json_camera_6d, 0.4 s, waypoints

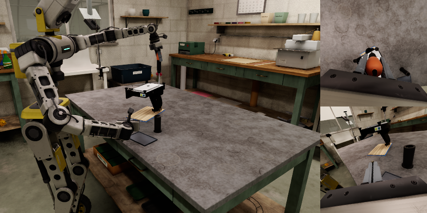R -158 76 1251, 0 -19 98, 100 1 0, 2. L -3 -324 1607, 24 89 39, 34 30 -89, 34. Base. Camera 1336, 0 -95 -32
{"right": {"position": [-0.158, 0.076, 1.251], "rotation": [0.010, -0.982, -0.189, 1.000, 0.010, -0.001], "gripper": 0.002}, "left": {"position": [-0.003, -0.324, 1.607], "rotation": [0.910, -0.347, 0.226, 0.336, 0.303, -0.892], "gripper": 0.034}, "base": [0.000, 0.000, 0.000]}

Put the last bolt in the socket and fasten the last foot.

{"right": {"position": [-0.159, 0.076, 1.251], "rotation": [0.003, -0.983, -0.183, 1.000, 0.002, 0.008], "gripper": 0.000}, "left": {"position": [-0.005, -0.362, 1.588], "rotation": [0.913, -0.343, 0.222, 0.330, 0.302, -0.894], "gripper": 0.024}, "base": [0.000, 0.000, 0.000]}
